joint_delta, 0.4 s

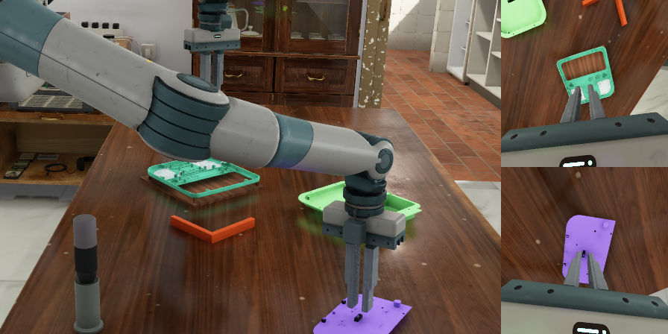R joints 72 35 -91 68 -104 73 -19, 721 -305 42, 5 -3 -100, 82 -57 6, 15. L joints 87 66 -91 130 -94 88 4, 455 330 231, 0 0 -100, -87 -50 0, 17. Torso joints 763. Base. Camera 468 -1370 654, 5 94 -33, 100 -4 4

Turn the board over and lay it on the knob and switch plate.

R489492495488489488506500 B500500500
